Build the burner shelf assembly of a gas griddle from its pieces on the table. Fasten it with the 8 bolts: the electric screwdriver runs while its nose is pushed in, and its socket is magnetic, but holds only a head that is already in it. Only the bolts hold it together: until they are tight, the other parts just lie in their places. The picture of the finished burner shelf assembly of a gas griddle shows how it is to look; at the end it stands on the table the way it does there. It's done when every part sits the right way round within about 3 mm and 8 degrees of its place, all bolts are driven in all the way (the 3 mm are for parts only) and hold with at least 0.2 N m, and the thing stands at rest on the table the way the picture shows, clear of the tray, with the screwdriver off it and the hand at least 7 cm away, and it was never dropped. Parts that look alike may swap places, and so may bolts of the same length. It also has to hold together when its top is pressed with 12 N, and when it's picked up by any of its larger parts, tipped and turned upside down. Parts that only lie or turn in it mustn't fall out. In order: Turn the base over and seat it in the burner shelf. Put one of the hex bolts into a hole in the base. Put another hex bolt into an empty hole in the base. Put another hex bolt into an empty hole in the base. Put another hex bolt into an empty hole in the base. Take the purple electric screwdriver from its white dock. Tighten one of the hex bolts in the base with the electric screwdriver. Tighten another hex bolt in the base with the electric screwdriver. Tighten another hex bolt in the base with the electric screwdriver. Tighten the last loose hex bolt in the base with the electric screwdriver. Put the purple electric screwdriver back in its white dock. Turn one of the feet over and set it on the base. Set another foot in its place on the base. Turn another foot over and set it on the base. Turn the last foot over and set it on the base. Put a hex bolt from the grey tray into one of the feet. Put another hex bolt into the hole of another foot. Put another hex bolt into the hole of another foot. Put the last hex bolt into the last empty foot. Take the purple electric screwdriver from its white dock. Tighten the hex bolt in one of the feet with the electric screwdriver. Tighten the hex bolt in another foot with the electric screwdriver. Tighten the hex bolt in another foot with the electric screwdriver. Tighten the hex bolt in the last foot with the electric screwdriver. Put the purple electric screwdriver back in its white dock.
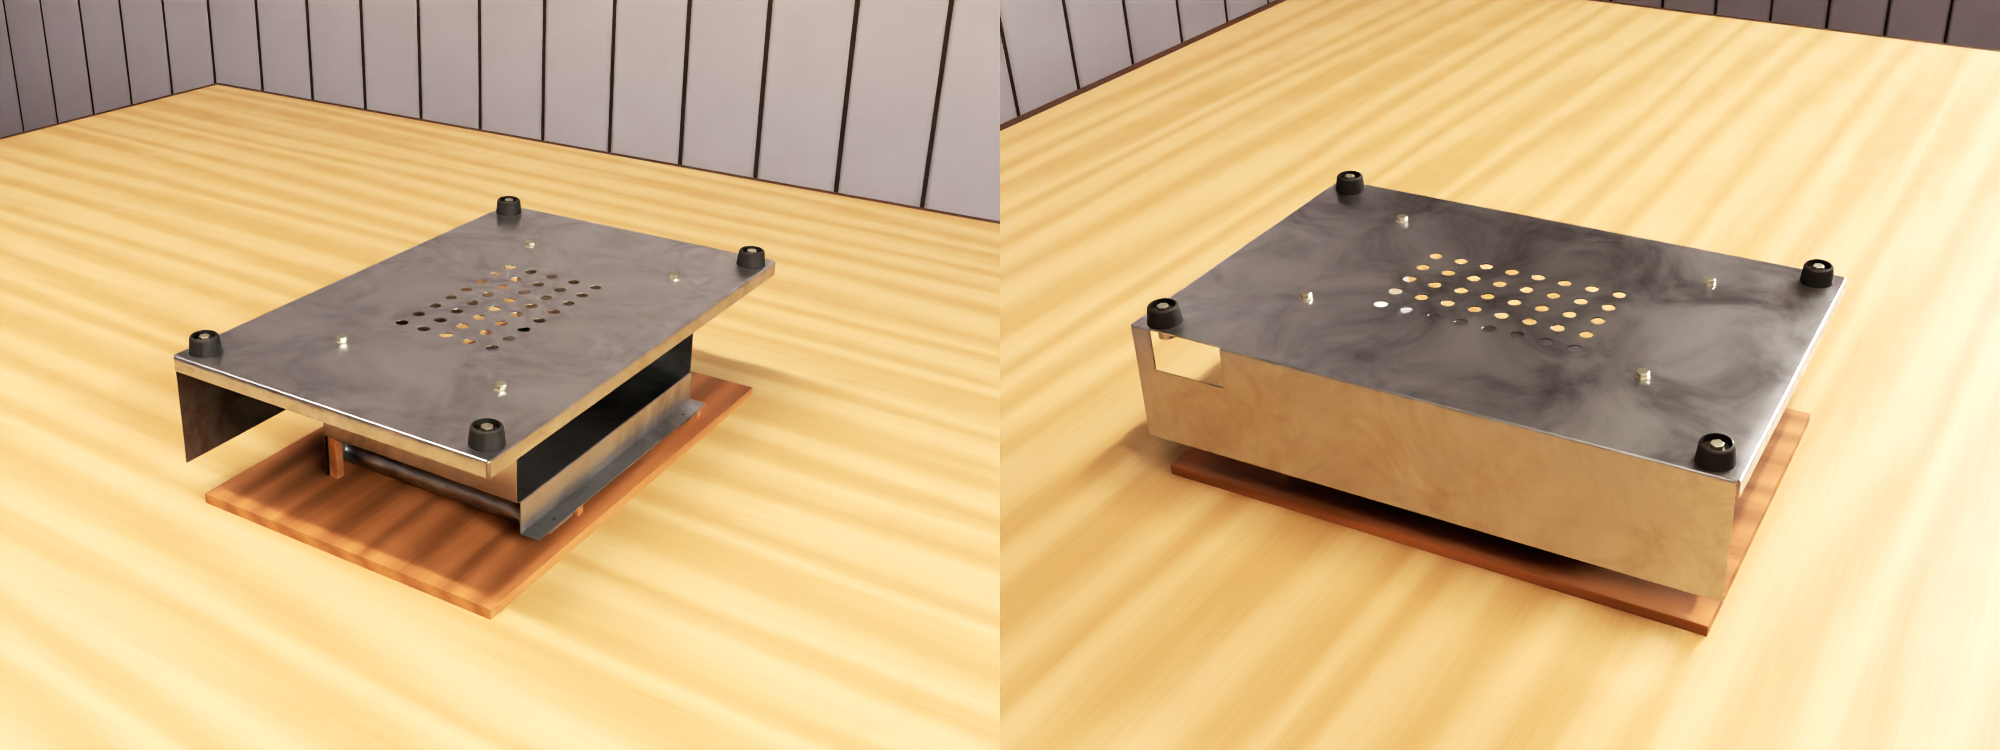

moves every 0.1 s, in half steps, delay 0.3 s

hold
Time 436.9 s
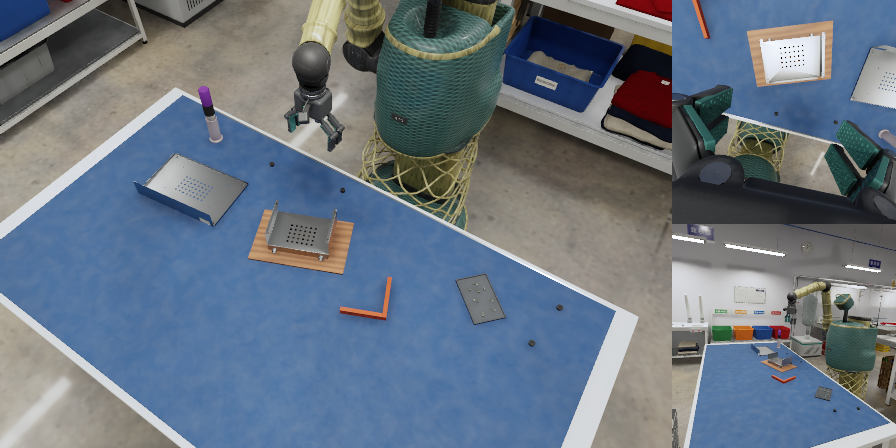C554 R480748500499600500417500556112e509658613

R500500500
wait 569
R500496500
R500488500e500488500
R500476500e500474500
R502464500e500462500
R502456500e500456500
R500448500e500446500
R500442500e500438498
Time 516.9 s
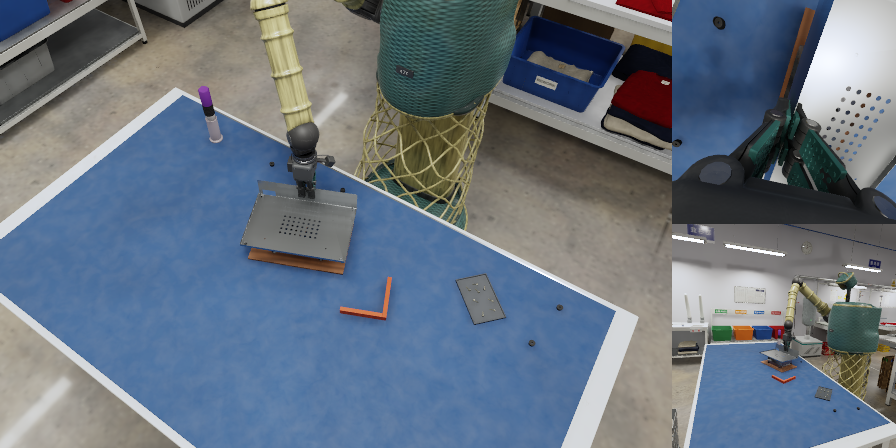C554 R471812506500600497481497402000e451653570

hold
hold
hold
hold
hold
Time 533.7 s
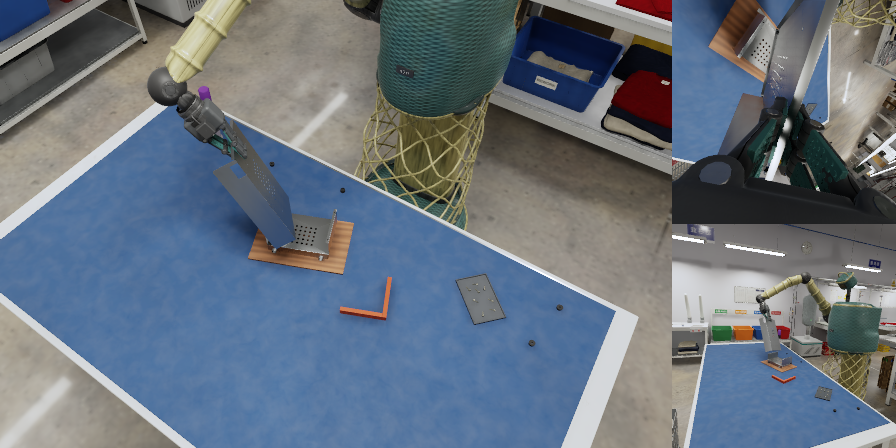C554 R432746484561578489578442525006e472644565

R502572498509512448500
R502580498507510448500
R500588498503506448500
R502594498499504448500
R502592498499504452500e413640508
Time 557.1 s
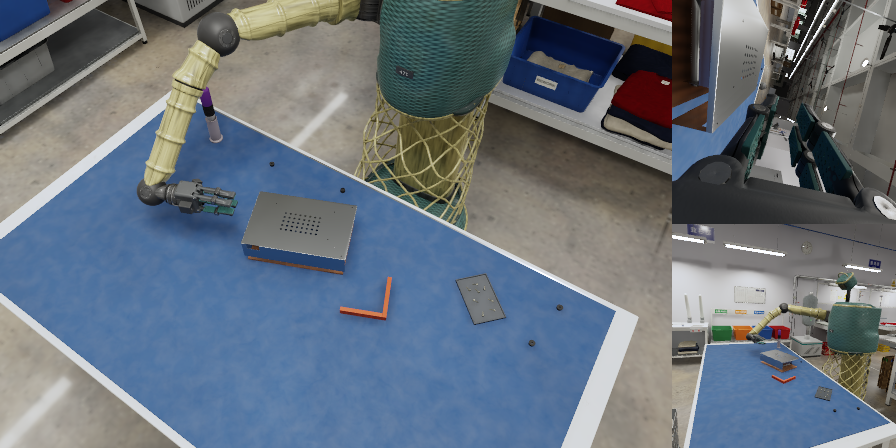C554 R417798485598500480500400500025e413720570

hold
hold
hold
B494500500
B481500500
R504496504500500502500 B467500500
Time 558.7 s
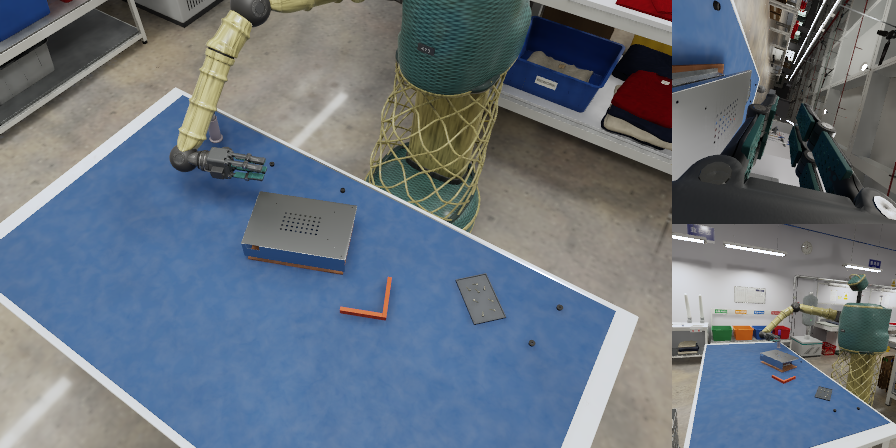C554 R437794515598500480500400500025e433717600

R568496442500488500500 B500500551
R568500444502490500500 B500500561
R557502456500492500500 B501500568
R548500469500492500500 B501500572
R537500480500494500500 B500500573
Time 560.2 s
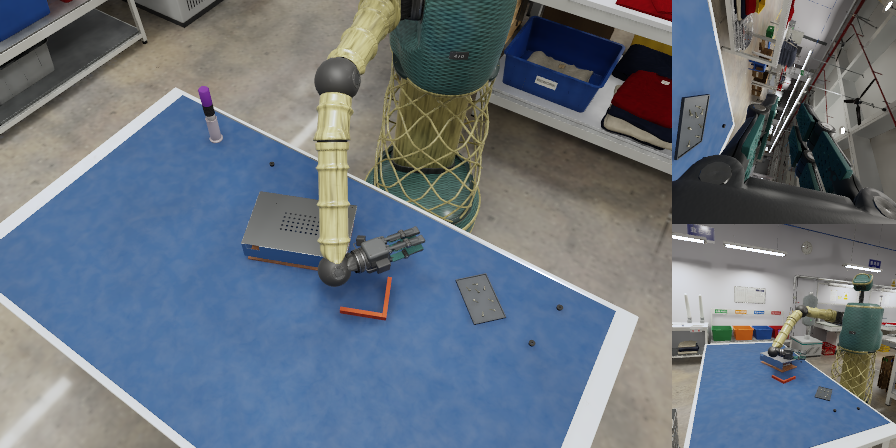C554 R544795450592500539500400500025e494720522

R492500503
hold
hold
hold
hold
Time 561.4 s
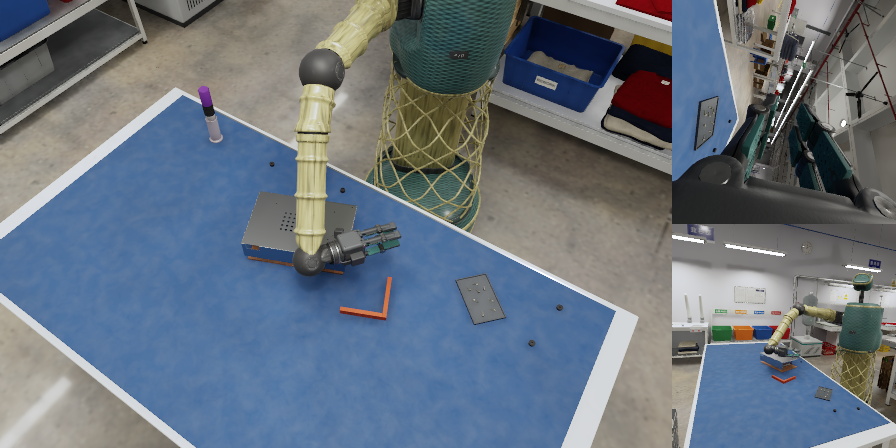C554 R531795454594500533500400500025e485717526

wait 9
R502500500500500502500
R506504498497498510500
R512506497497494520503
R520510495494490530503
R526514496494486538496
R532520494491482548500
R535524488488480555496
R541526487486478559500
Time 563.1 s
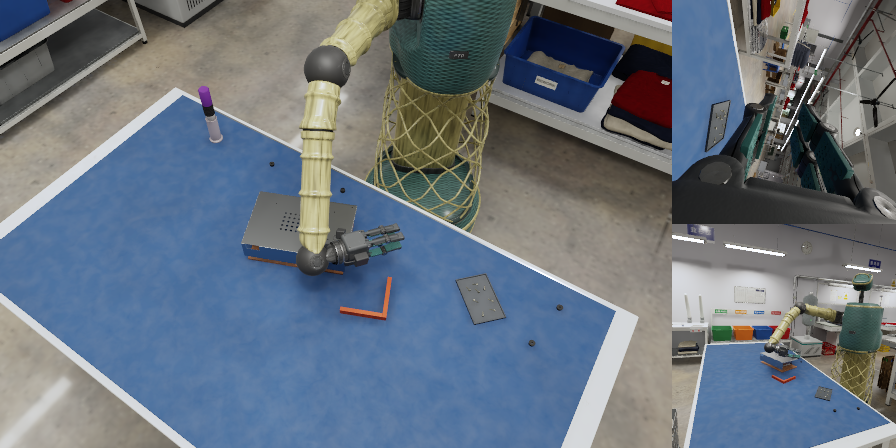C554 R533797453592513537513401503028e490713524

R547528485482474561500
R553534483480470563500
R559536482478470561496
R566540478474468556500
R570542476471464550497
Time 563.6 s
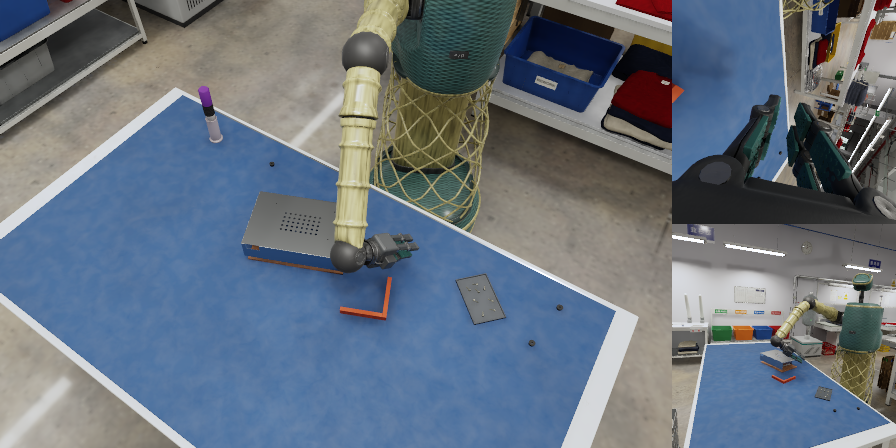C554 R542804450565559548557420521020e515700520

R578546475468464538500
R582548473466466526500
R584548471467466516500e563498510
R582546471467466510500e524496506
R570540474467466510500e520492507
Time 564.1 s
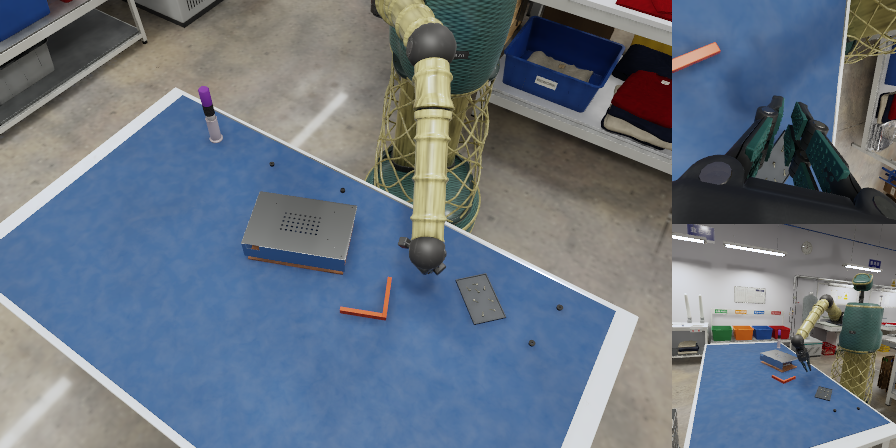C554 R560815444515590540573462557013e554696520

R555536481469468514500e528494508
R541532487477474515500e526502506
R529532492485482513500e520512499
R516534493492492507500e502520494
R510532497
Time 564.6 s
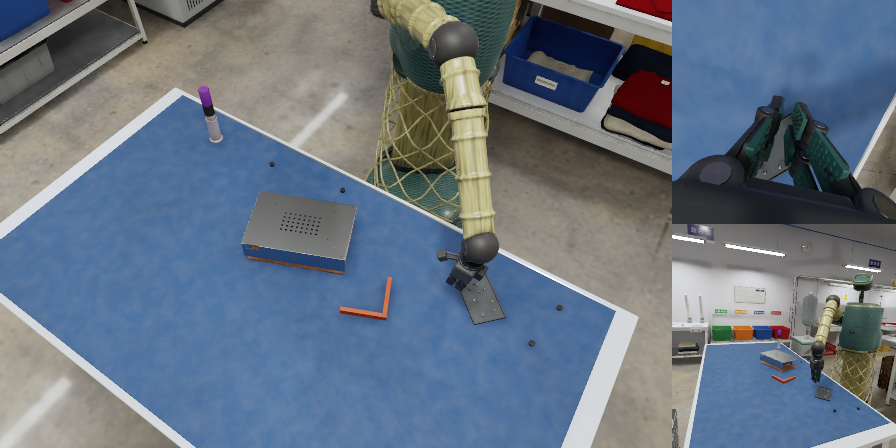C554 R580827437494599514553491584013e565696522

R504518498
hold
hold
hold
hold
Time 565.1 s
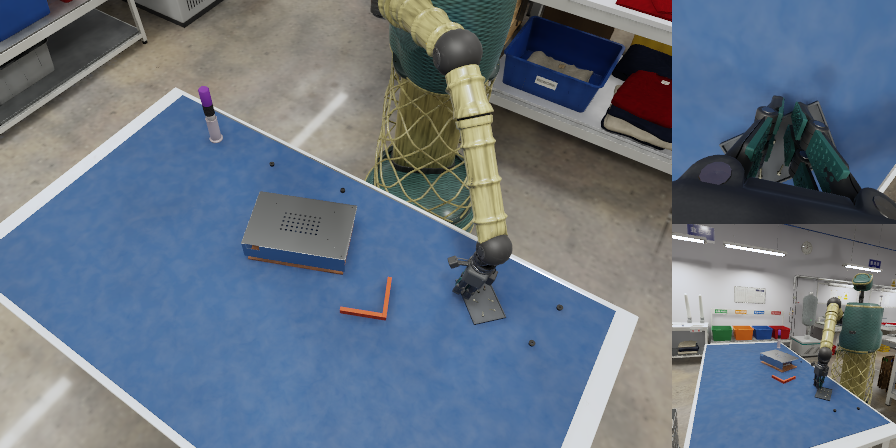C554 R584835435487599506546500589013e567701521

hold
hold
hold
hold
hold
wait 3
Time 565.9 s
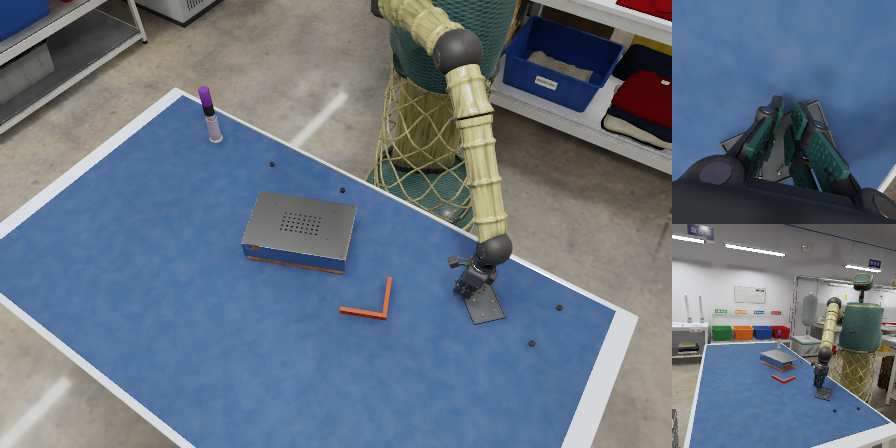C554 R584834435487599506546501589013e567701521

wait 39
R504502498
R506504494500498500500
R508504495
R508504495
R508504495
R508504495
R508506495500498500500
R506506494
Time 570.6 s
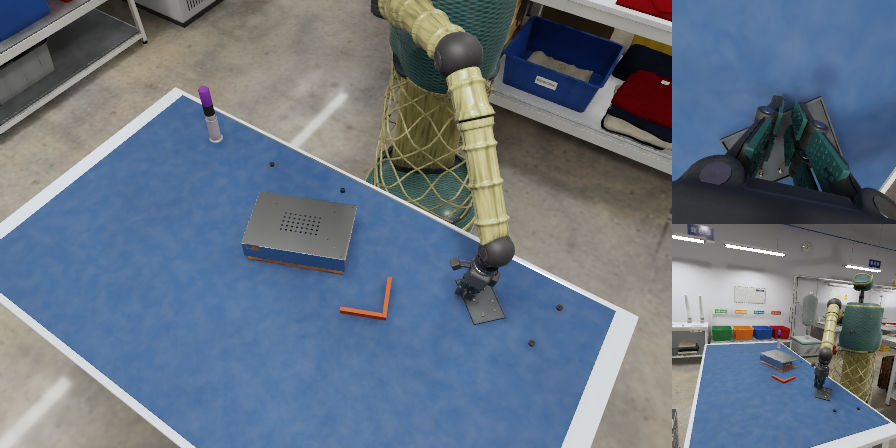C554 R586835434487599506546500589013e568703521

R504506496
R502506500
R502508500
R500508500
R500508500
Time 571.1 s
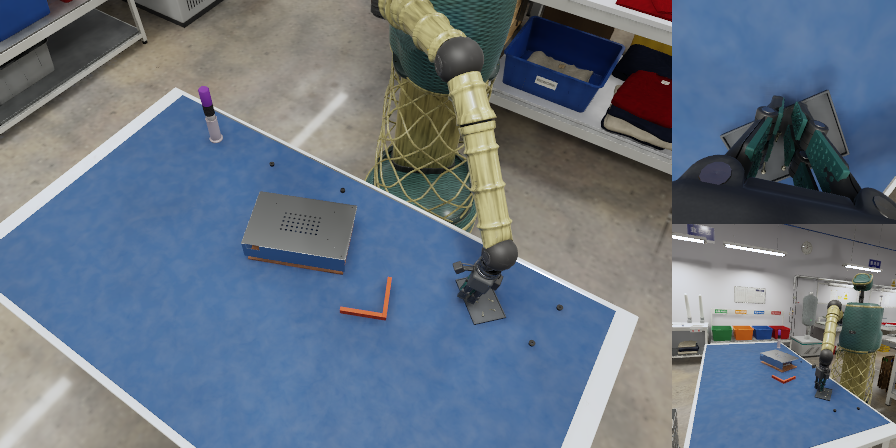C554 R588837433487599506545500589013e569706520

R500506500
R500500500
hold
hold
hold
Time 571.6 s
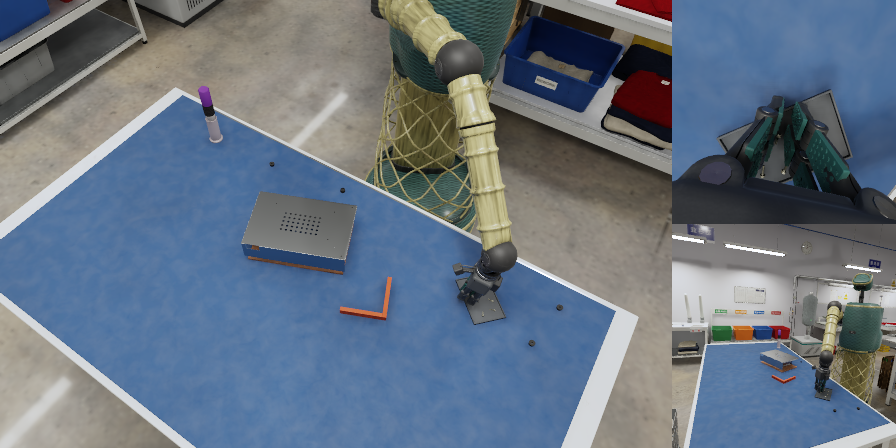C554 R588839433487599506545500589013e569707520

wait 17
R500500502500500500496
hold
R500502500
hold
hold
R500500500500500500495
hold
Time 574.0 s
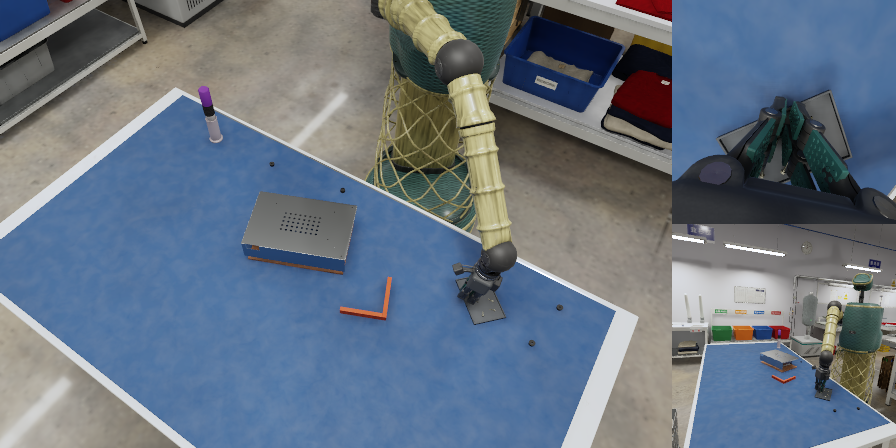C554 R588839433487599506545500589008e569707520

hold
hold
hold
hold
hold
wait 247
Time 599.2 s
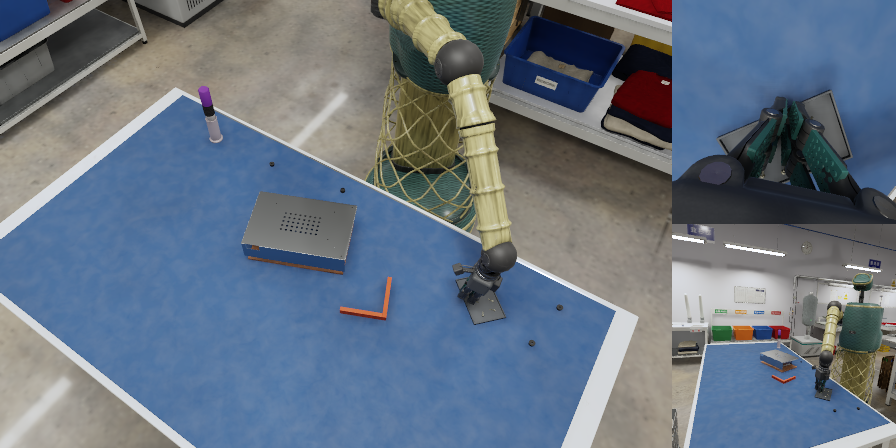C554 R588839433488599506545500589006e569707520

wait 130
R500490502
R500472502
R494460504498494496500
R483460509495484490500
R469464516489474481500
R456470523486470473500
R446470531482476465500
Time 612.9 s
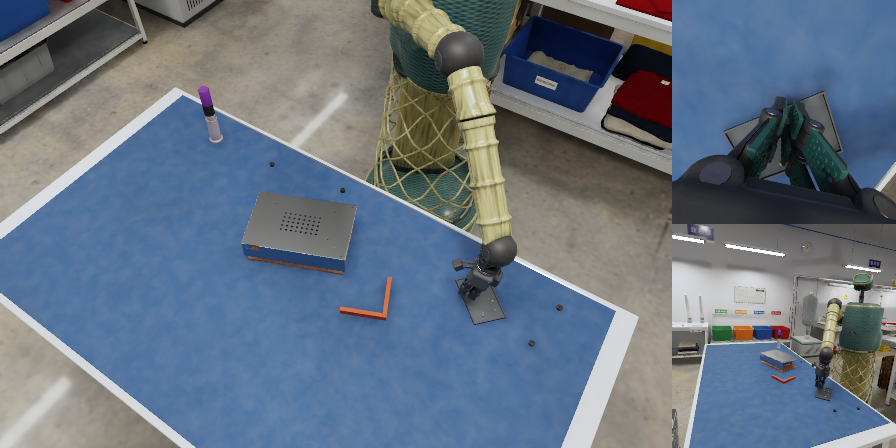C554 R587834433488599505543500590006e568702521

R434468536478486461500e348428522
R425466541476496460500e342436532
R423468545474506466500
R419470545474514472500e341462546
R417472545475520478500
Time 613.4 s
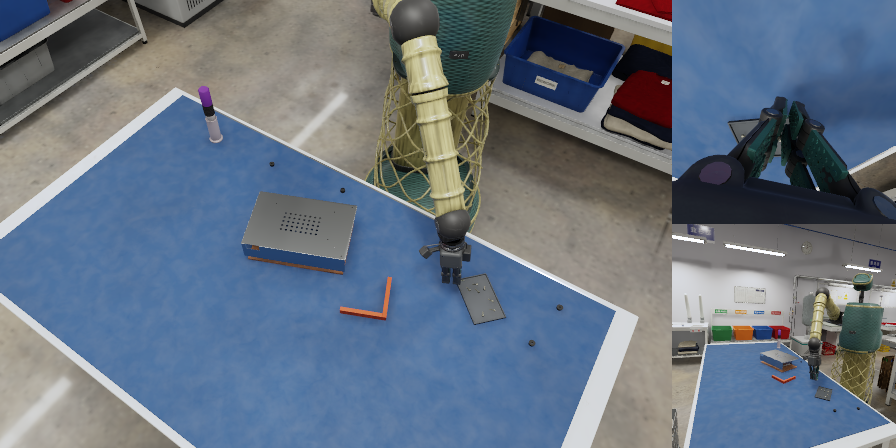C554 R572824441518598487524508597006e539682525

R417472545477524484500
R417474547479526491500
R415476547478524497500
R415478545478522505500
R415478547479520513500
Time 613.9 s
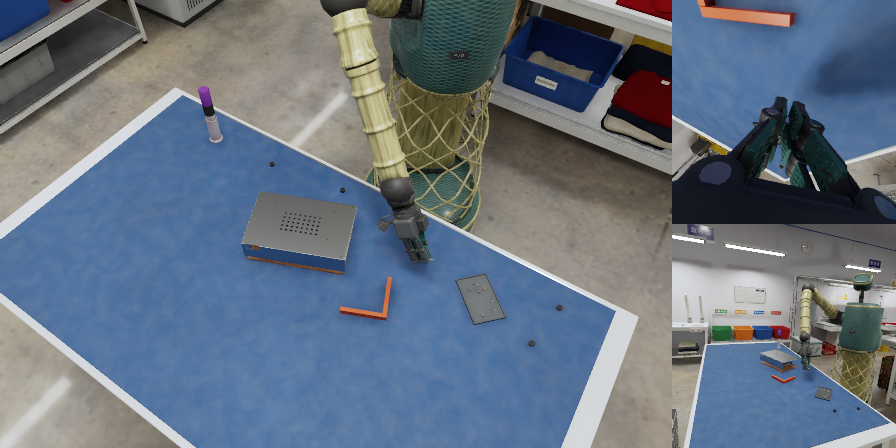C554 R550816453533586460542524587006e499671537

R417480547479516519500
R417480545480512527500e525452524
R413478545482506537500
R413478543483502545500e592442500
R417480543486498555500
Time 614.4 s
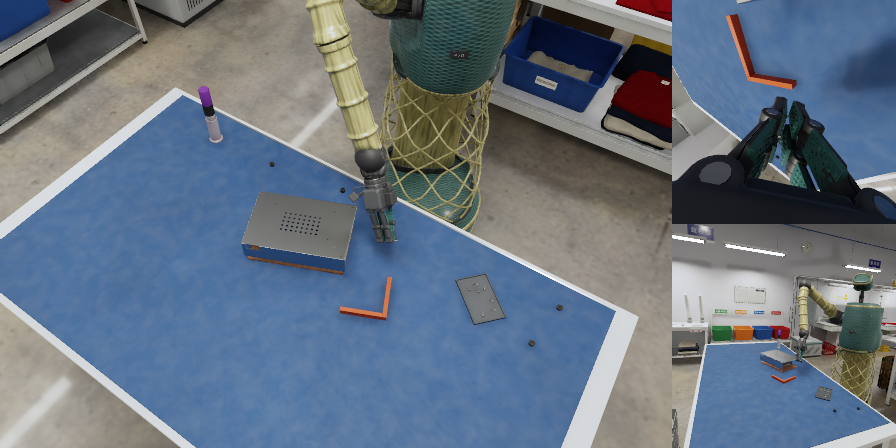C554 R526810466517577438554545571006e483663550

R419482541490494561500
R425482537496490566500
R430484534502488566500
R438484530506488567500e685520456
R442486528506490567500
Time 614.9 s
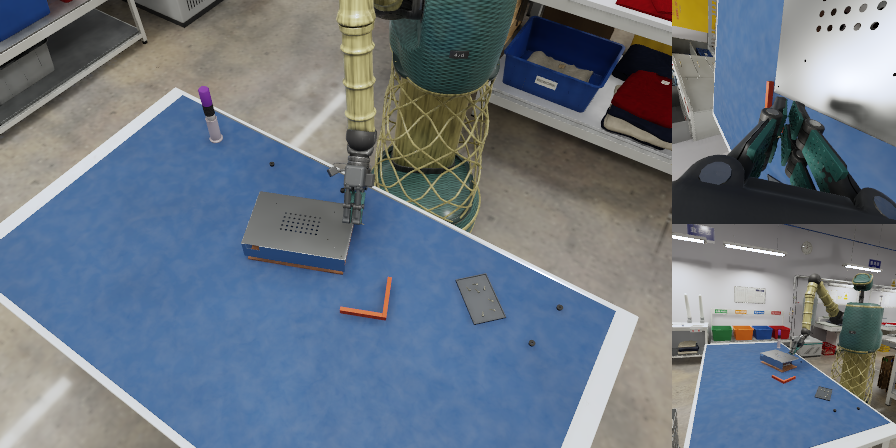C554 R505805476489569428528572564006e506650551

R442486528508490567500e655554460
R436484530510492567500e598552468
R428484533512496567500e548546471
R421486541514502565500e516546469
R419488545514506563500e494548466
